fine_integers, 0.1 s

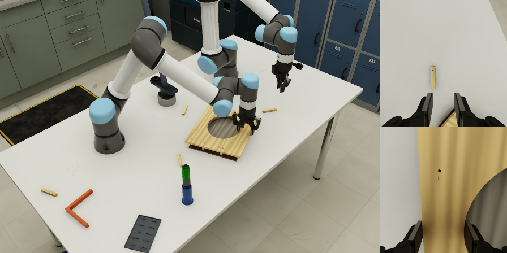R 502 64 57, 0 -1 -100, -92 -38 0, 55. L 498 328 178, 1 0 -100, 86 -52 1, 31. Camera 1286 -1002 1202, -56 51 -65, 69 72 -3
50248,6433,5749,26037,-17419,179,5539,49755,32770,17781,27304,15388,122,3059

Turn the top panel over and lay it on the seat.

50245,6430,5950,26042,-17418,188,7155,48902,32688,16181,27305,15387,124,3060
